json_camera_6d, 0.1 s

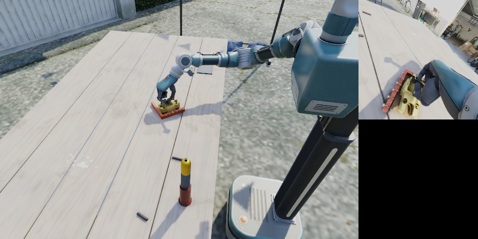R -66 -85 1148, -1 86 52, -88 24 -41, 0, tips 18 35 107, 19 55 108, 7 43 69, -10 41 61, -21 40 55. Base. Camera 1538, -1 -73 -69
{"arm": {"position": [-0.066, -0.085, 1.148], "rotation": [0.476, 0.458, -0.751, -0.880, 0.237, -0.413], "gripper": 0.000, "thumb": [0.018, 0.035, 0.107], "index": [0.019, 0.055, 0.108], "middle": [0.007, 0.043, 0.069], "ring": [-0.010, 0.041, 0.061], "little": [-0.021, 0.040, 0.055]}, "base": [0.000, 0.000, 0.000]}

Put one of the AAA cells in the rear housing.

{"arm": {"position": [-0.066, -0.084, 1.150], "rotation": [0.475, 0.459, -0.751, -0.880, 0.236, -0.412], "gripper": 0.000, "thumb": [0.017, 0.037, 0.105], "index": [0.020, 0.052, 0.106], "middle": [0.007, 0.043, 0.068], "ring": [-0.010, 0.041, 0.061], "little": [-0.021, 0.040, 0.055]}, "base": [0.000, 0.000, 0.000]}
